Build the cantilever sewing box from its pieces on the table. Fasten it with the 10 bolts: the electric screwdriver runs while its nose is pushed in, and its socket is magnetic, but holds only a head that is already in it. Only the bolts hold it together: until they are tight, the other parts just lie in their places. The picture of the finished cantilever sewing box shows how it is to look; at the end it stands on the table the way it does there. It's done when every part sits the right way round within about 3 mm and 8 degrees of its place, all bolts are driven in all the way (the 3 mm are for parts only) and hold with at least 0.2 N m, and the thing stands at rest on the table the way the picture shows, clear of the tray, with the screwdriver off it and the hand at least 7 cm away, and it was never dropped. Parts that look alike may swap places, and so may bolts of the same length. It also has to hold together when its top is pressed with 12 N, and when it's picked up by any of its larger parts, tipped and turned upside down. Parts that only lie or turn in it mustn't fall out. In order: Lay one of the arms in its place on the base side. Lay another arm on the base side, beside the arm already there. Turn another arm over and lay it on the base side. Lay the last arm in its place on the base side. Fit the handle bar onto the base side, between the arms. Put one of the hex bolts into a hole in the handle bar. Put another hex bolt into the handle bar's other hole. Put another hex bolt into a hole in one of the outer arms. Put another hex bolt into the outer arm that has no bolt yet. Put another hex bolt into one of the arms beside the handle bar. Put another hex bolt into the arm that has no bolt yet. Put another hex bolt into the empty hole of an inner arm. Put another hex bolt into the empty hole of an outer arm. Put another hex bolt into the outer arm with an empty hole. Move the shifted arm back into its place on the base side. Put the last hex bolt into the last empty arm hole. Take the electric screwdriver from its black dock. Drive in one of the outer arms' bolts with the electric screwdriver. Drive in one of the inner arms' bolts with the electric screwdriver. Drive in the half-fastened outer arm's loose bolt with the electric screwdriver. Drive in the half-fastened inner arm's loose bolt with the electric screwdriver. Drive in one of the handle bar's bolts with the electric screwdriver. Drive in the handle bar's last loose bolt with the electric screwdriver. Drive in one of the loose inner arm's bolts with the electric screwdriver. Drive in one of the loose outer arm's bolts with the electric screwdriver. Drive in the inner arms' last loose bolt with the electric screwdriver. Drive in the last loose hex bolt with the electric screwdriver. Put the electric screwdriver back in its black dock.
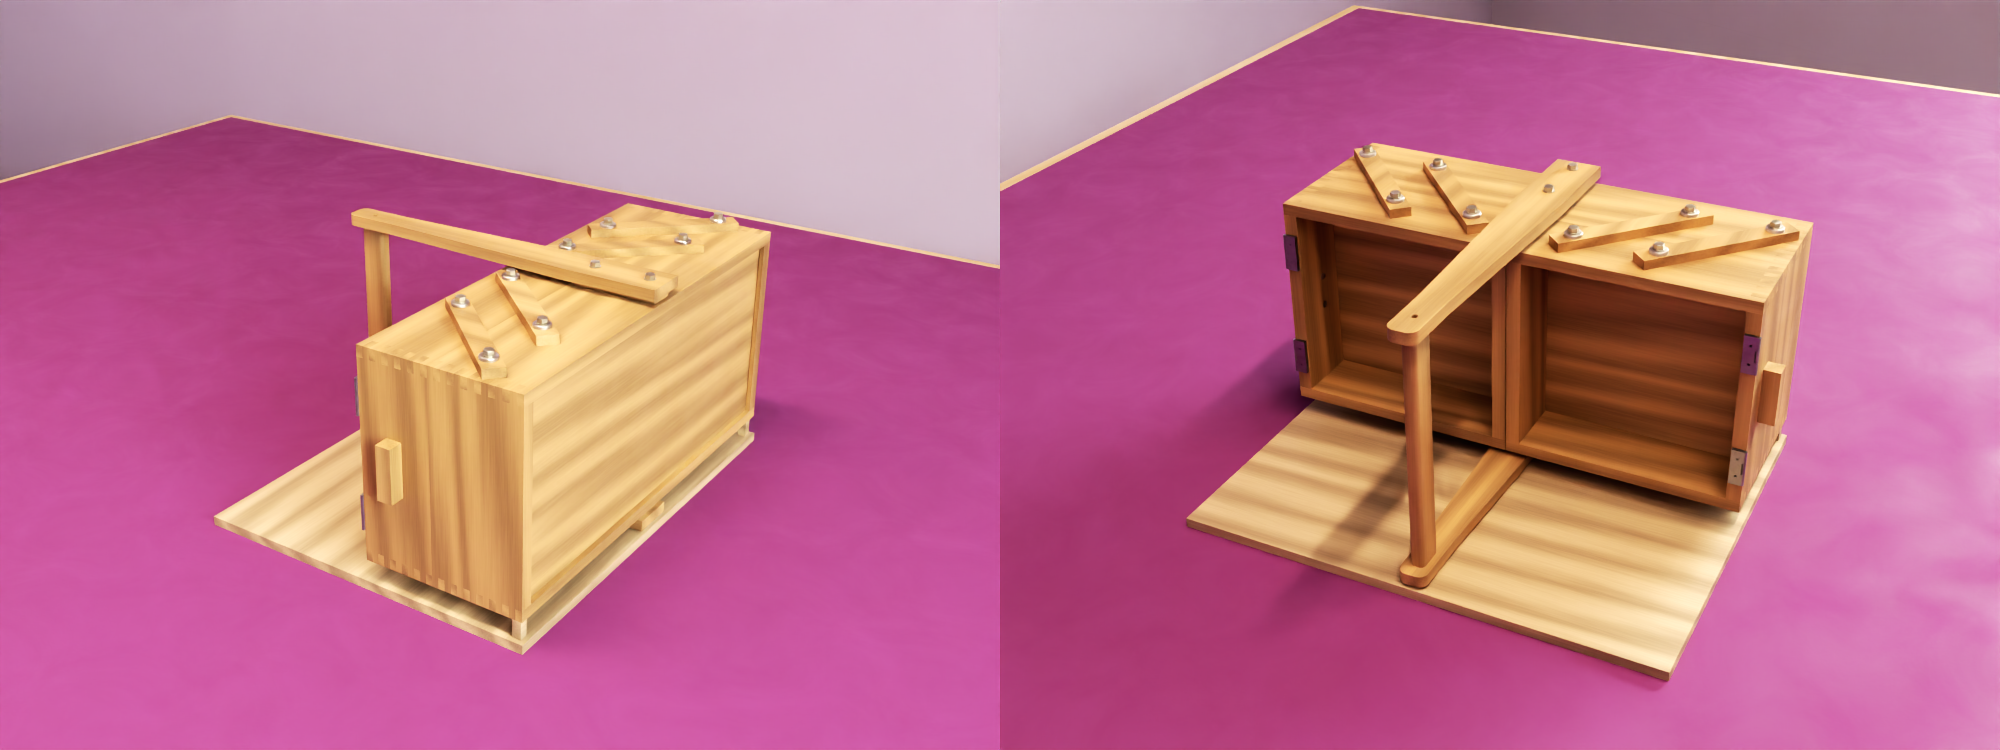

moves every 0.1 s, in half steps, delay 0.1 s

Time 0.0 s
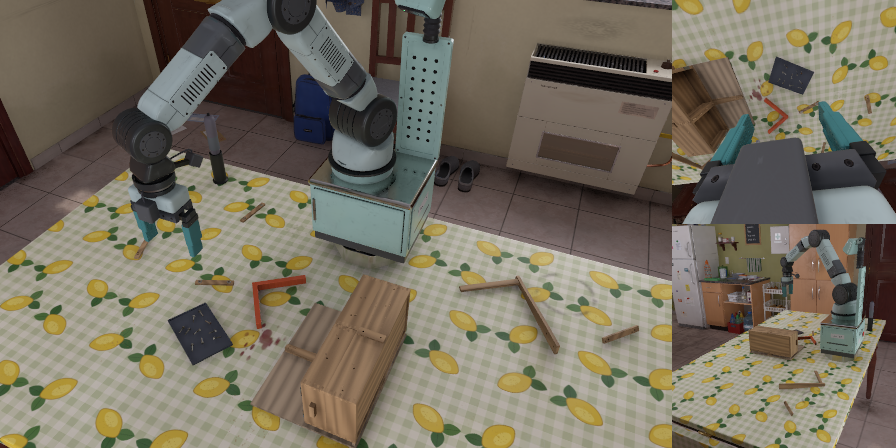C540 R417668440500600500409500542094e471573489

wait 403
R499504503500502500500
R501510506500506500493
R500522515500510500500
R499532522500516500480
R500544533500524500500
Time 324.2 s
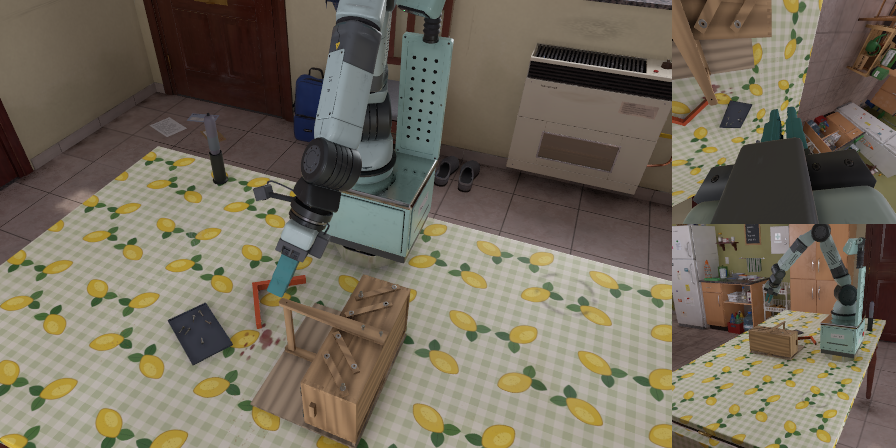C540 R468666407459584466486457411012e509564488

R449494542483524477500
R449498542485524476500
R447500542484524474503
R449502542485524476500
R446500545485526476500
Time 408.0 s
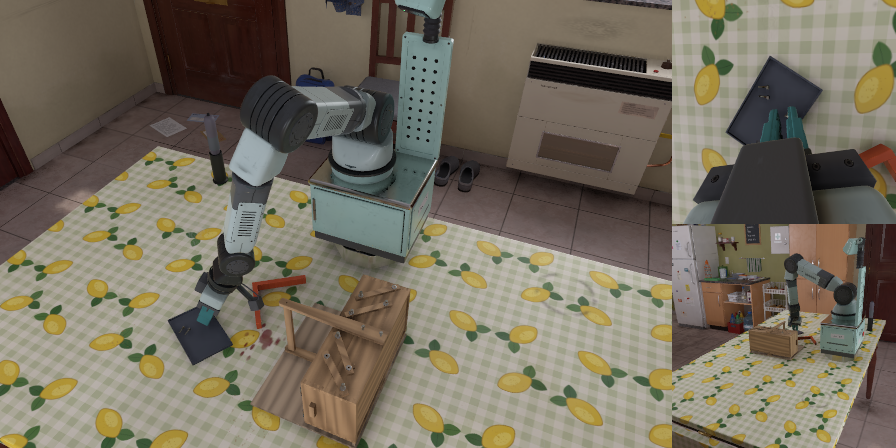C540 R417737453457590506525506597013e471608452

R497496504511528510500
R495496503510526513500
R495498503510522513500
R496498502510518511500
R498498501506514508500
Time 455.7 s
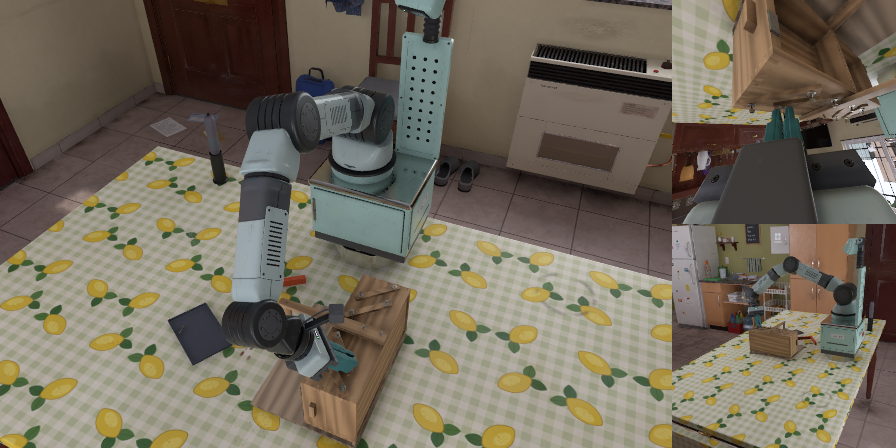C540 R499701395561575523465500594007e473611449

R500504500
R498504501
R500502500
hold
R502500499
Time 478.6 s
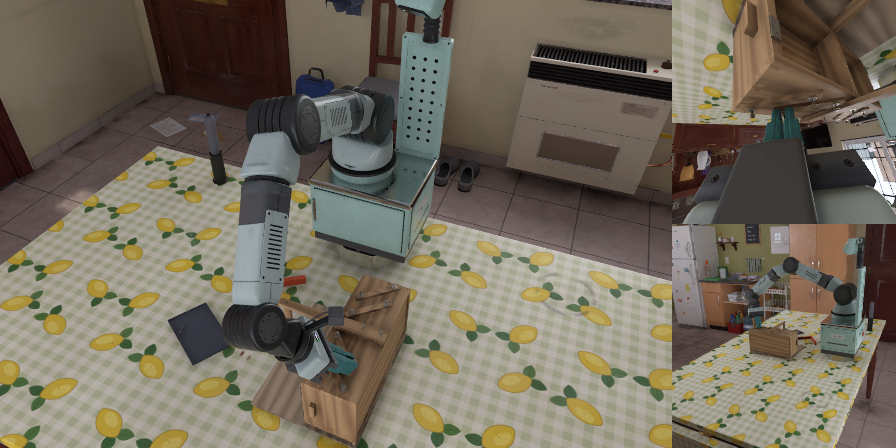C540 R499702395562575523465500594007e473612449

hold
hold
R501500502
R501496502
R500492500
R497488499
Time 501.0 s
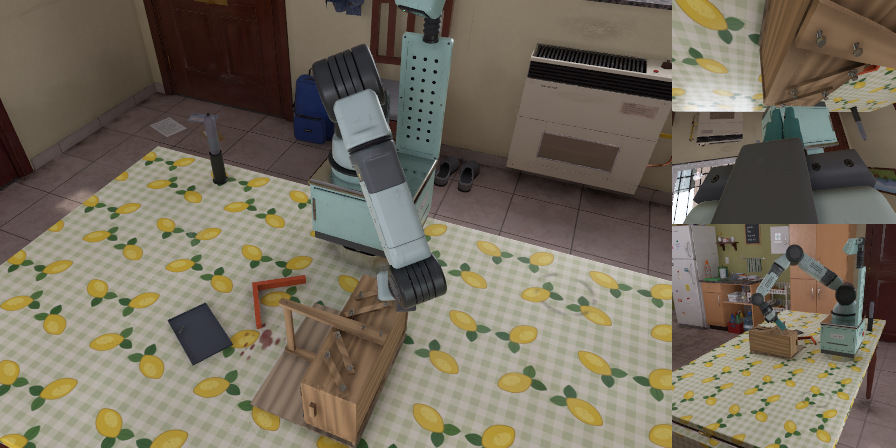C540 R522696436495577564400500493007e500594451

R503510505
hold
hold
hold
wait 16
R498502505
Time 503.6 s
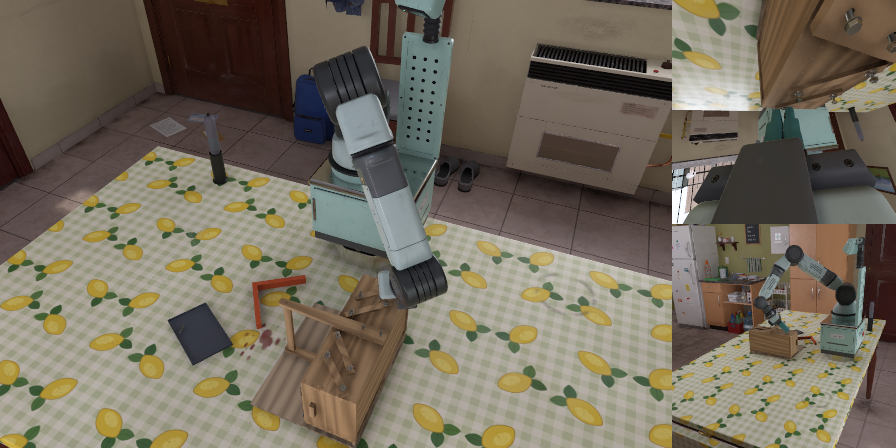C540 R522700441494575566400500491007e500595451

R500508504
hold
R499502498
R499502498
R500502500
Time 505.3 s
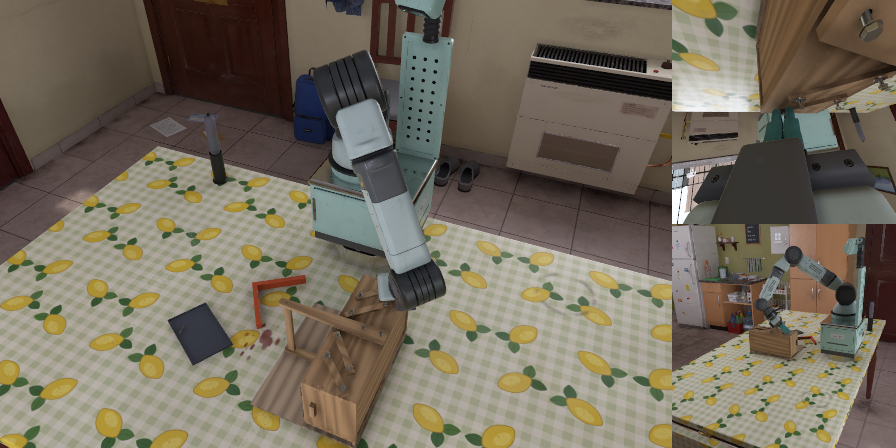C540 R522702442494575566400500491007e500596450

R500500500500500500500
hold
hold
hold
hold
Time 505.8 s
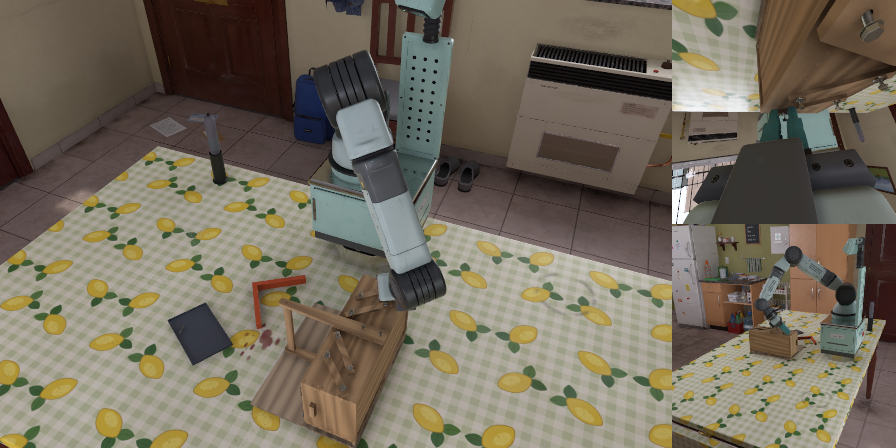C540 R522702442494575566400500491014e500596450

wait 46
R500498500
R499496498
R498492496
R495488494496500500500
R490484487492498497504
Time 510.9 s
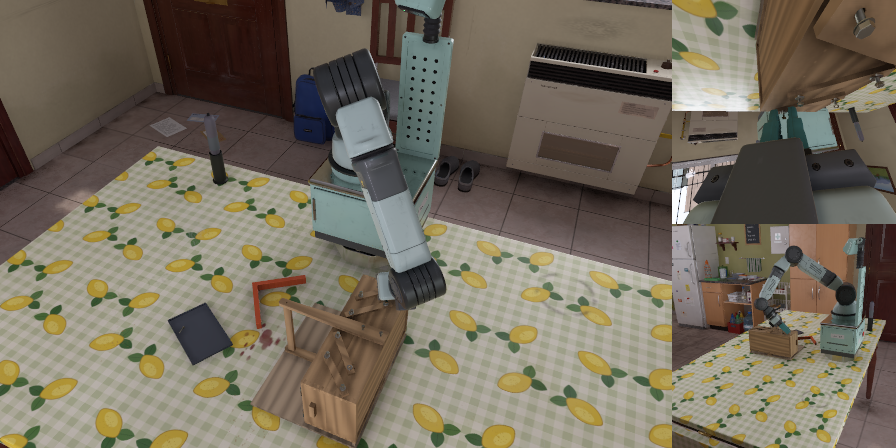C540 R522701442494575566400500491014e500596450

R483482477487496495500
R475486465480496496503
R468490455475494494500
R459494446471494494500
R458496442469492495500
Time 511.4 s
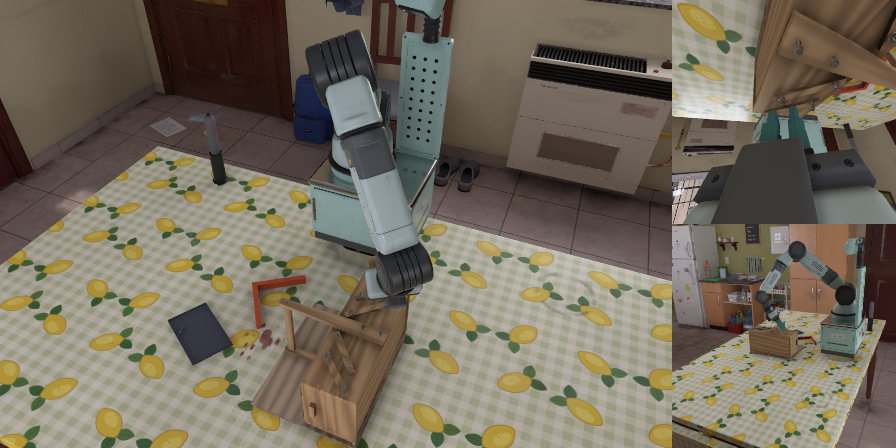C540 R516698433495585552401503487017e497590455

R458494438468492493503
R458494438468492493500
R459496440469492495500
R458498438467490496500
R461498439467492496500e471492518
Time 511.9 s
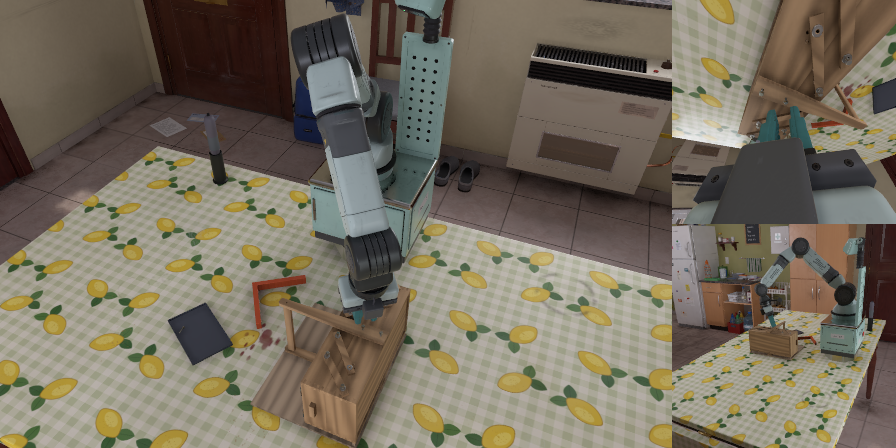C540 R505697417498597525402503479020e491585460

R462500447470492496500
R465504454474494497500
R475508465481494498500
R483510477487496500500
R492512488
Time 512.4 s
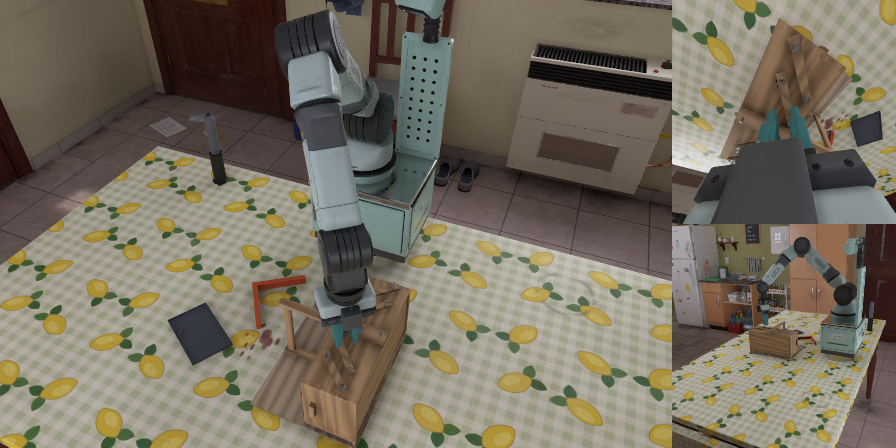C540 R496697405500600503404501472020e485585463

R498510496497500499500
hold
R500502500
hold
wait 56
R500508500
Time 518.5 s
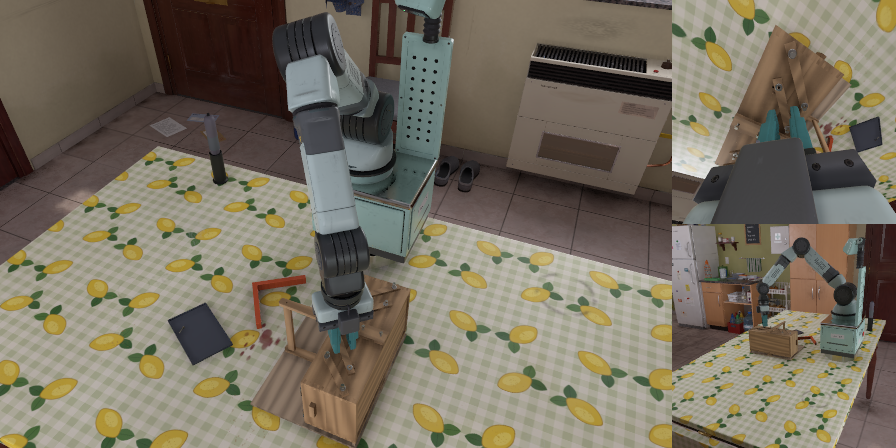C540 R496699404500600501404500472020e484585463

R500516500
R500524500
R500524500
R500520500
R500512500
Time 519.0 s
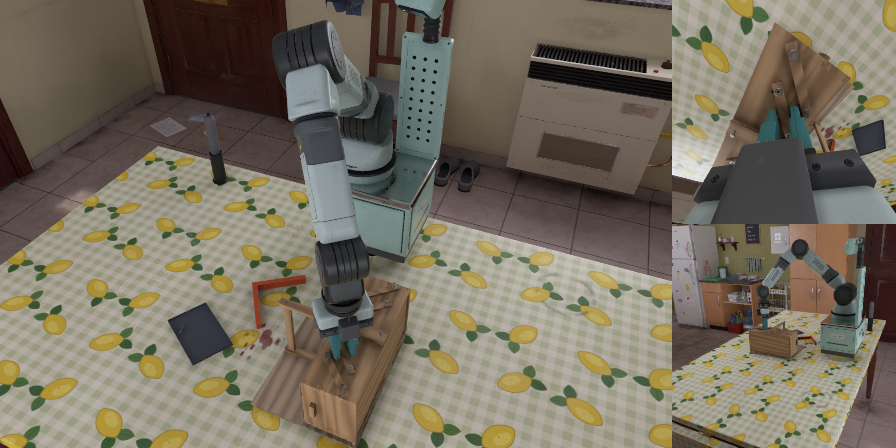C540 R496704404500600501404500472020e484588461

hold
hold
R500500500500500500489
hold
hold
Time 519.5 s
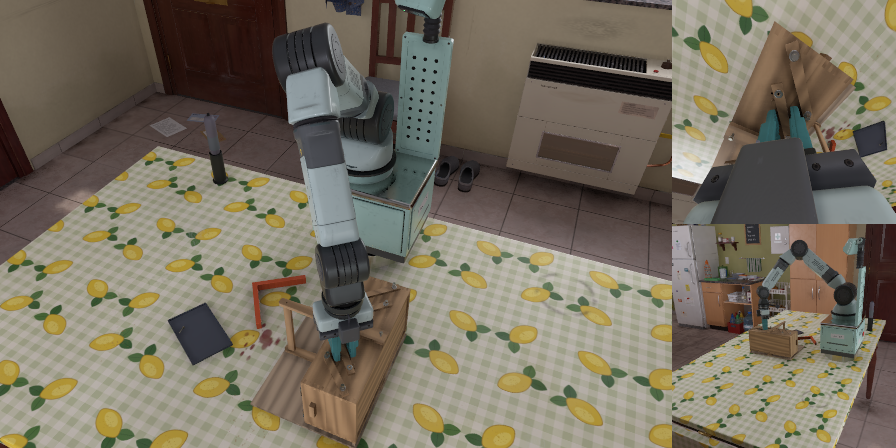C540 R496705404500600501404500472014e484588460

hold
hold
R500500500500500500496
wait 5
R500494500
R500488500500498500500
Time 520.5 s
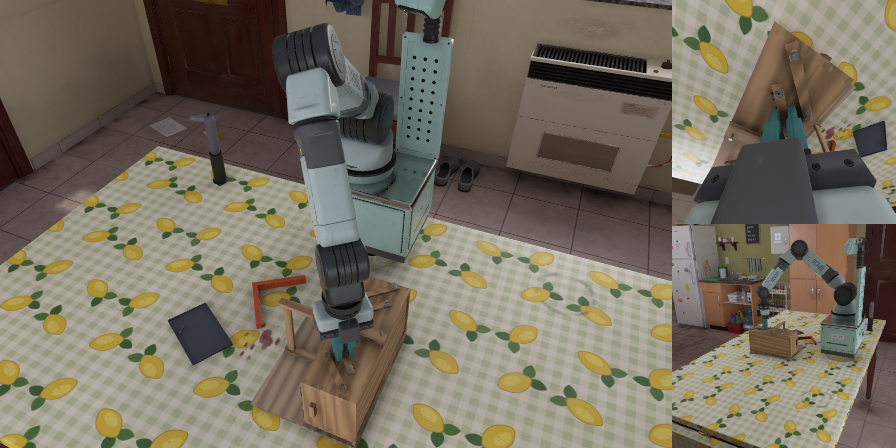C540 R496705404500600501404500472012e484588460

R501486502500494500500
R504486503500488500500
R505492502500486500500
R505496502500488500500
R503500501500492500500
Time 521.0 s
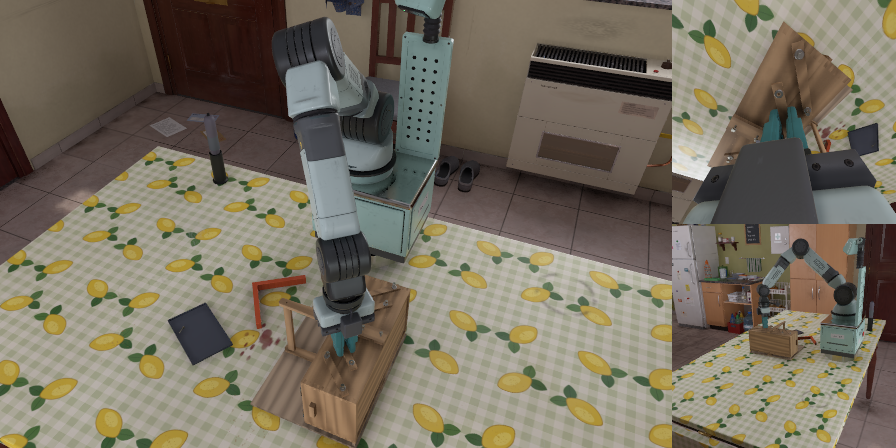C540 R496702404500600501406500465012e484587462

R502500499
hold
hold
hold
hold
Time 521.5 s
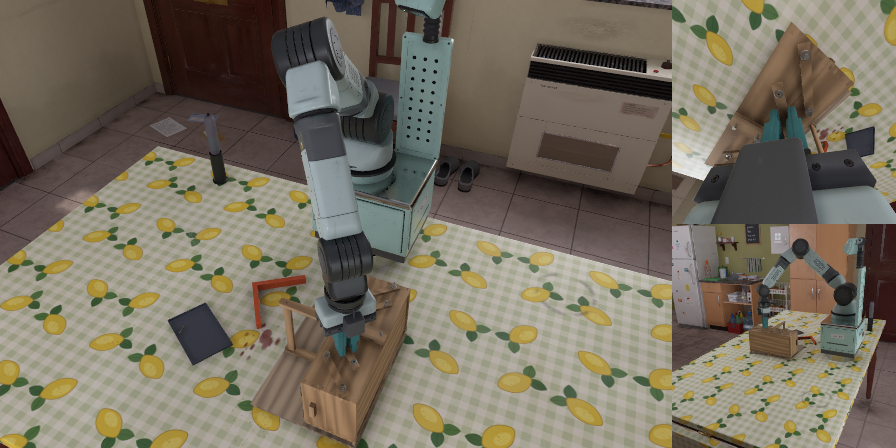C540 R497702404500600501408500462012e484587461

hold
hold
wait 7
R500502500
R500508500
R500512500
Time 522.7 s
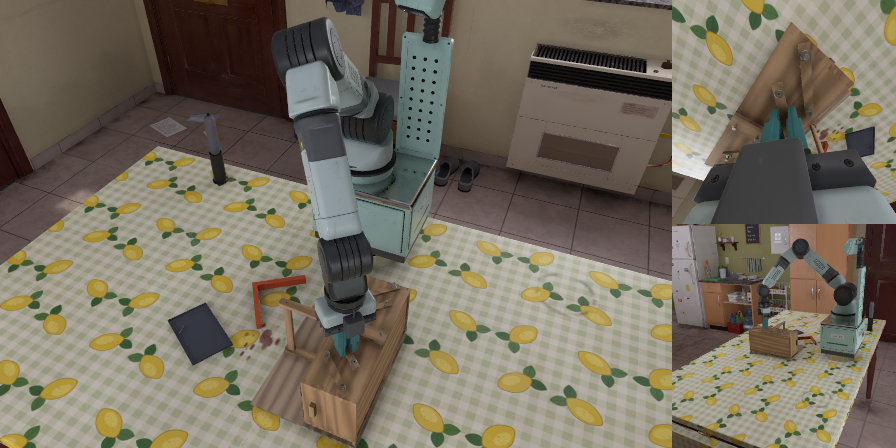C540 R497702404500600501408500462012e484587461

R500514500
R500512500
R500508500
R500506500
hold
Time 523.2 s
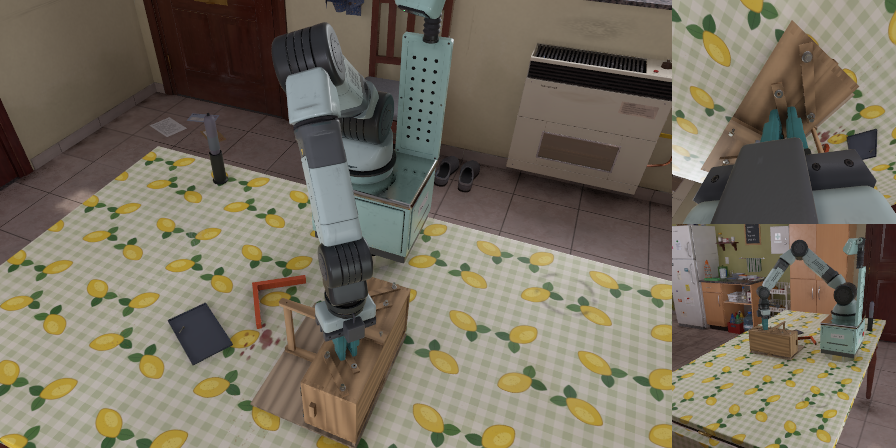C540 R497705404500600501408500462012e484588460

hold
hold
hold
hold
R498502501
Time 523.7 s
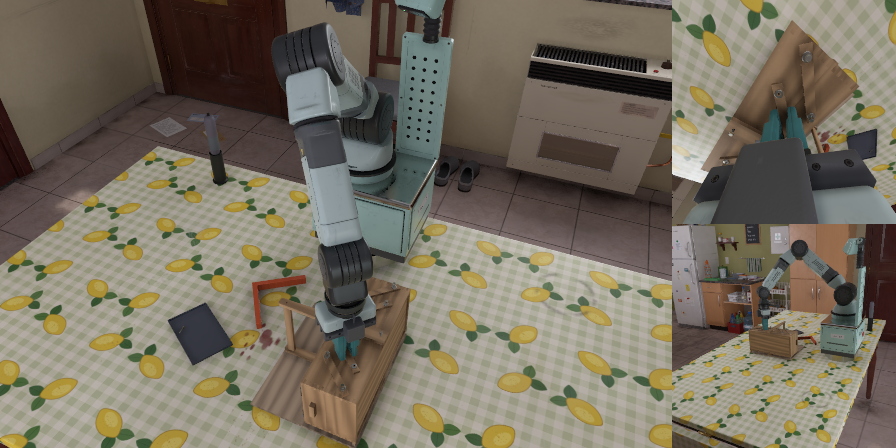C540 R497705404500600501408500462012e484588460

R498502501500500500514
R498502501500500500508
hold
hold
hold
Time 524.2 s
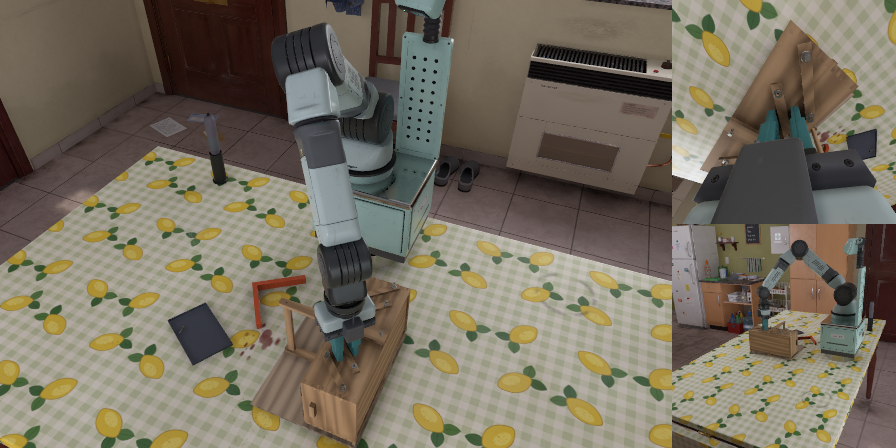C540 R497705404500600500408500462020e484589460

hold
hold
hold
hold
hold
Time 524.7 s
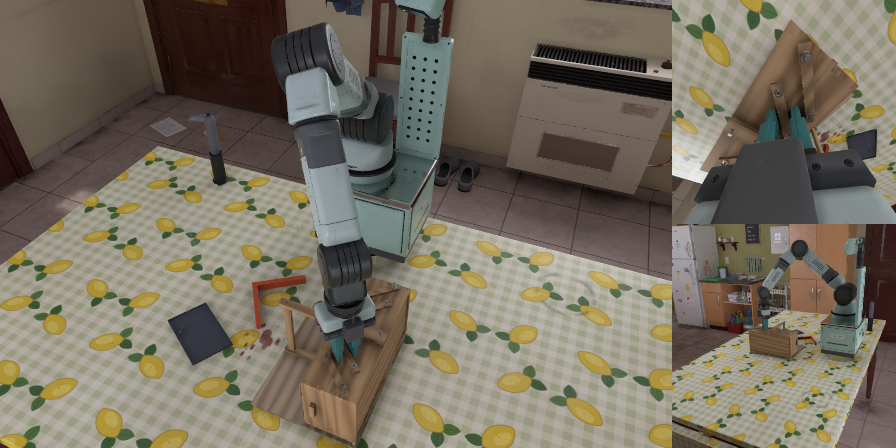C540 R497705404500600500408500462020e484588460

hold
hold
hold
hold
hold
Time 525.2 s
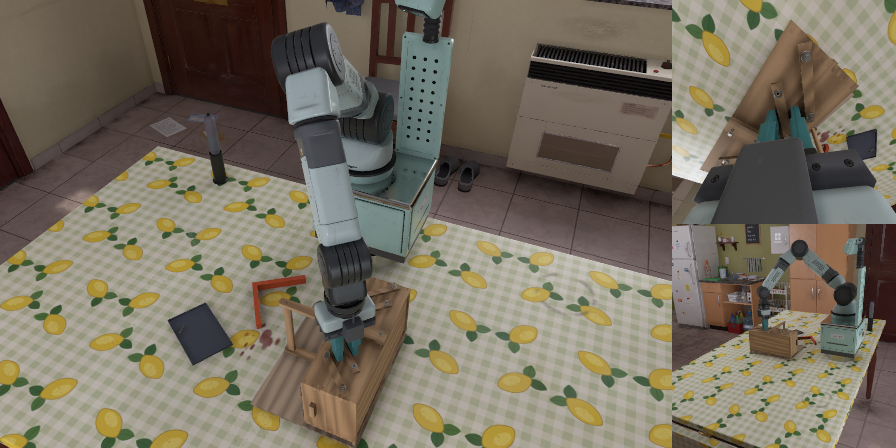C540 R497705404500600500408500462020e484588460

hold
hold
hold
hold
hold
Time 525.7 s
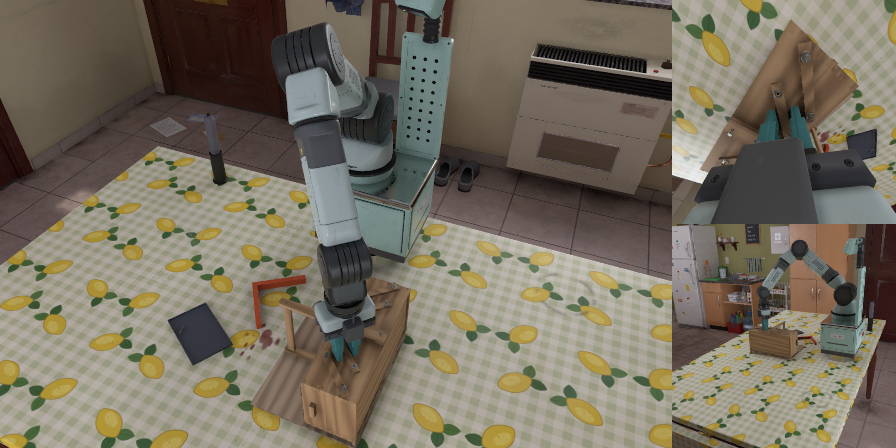C540 R497705404500600500408500462020e484588460

hold
hold
hold
hold
hold
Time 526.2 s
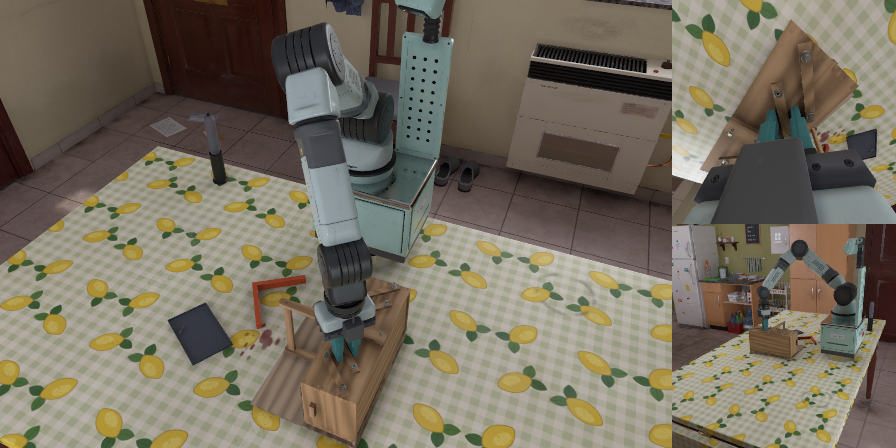C540 R497705404500600500408500462020e484588460

hold
hold
hold
hold
hold
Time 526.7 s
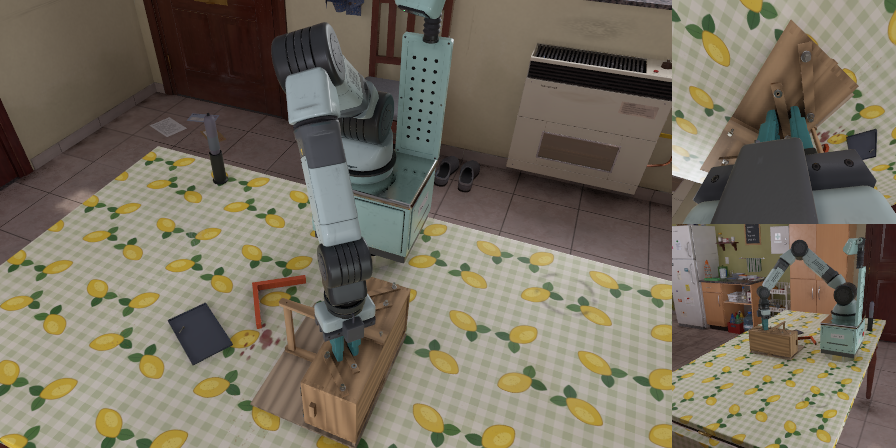C540 R497705404500600500408500462020e484588460

hold
hold
hold
hold
hold
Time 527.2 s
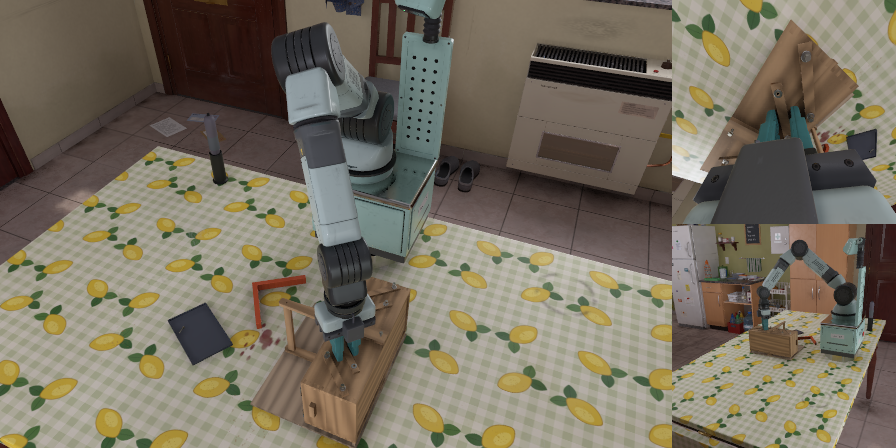C540 R497705404500600500408500462020e484588460

hold
hold
hold
hold
hold
